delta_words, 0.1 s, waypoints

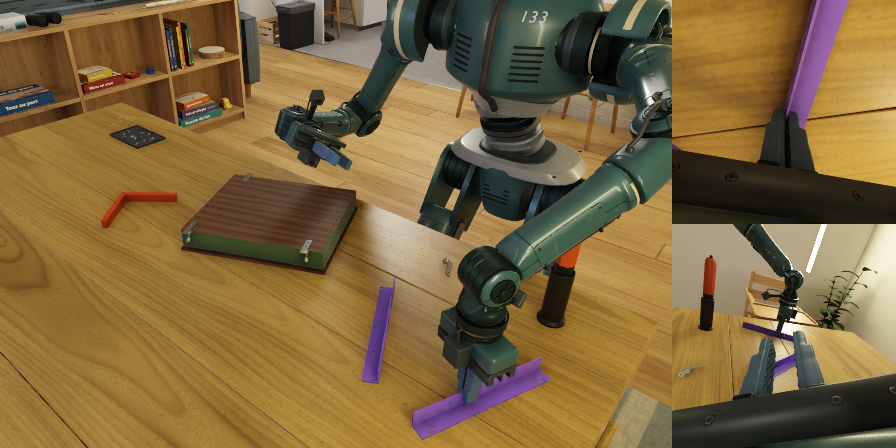R 7 453 960, 49 0 -87, -75 -50 -43, 20. L 192 638 571, 0 100 0, 46 0 -89, 2. Base. Camera 661, 0 52 85, 100 0 0

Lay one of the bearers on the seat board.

R right 0 tipaway 0 close 1 L up 6 tipaway 0 close 2 B500500500
